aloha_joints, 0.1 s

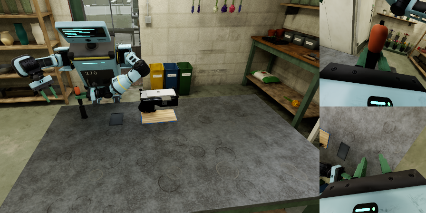R joints 128 33 -78 73 -80 85 4, 642 -162 1052, 20 36 -91, 64 -75 -15, 35. L joints 125 25 -125 116 -78 -34 -20, 435 -96 945, 17 -99 1, -99 -17 0, 29. Torso joints 369. Base. Camera 1643 348 1593, -84 10 -54, 12 99 0
[2.175, 0.435, -2.181, 2.027, -1.359, -0.594, -0.349, 0.26, 2.231, 0.572, -1.361, 1.281, -1.397, 1.480, 0.062, 0.32, 0.369, 0.000, 0.000, 0.000]

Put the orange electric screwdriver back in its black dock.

[2.149, 0.433, -2.185, 2.014, -1.379, -0.600, -0.352, 0.00, 2.227, 0.574, -1.363, 1.284, -1.398, 1.478, 0.062, 0.32, 0.370, 0.000, 0.000, 0.000]
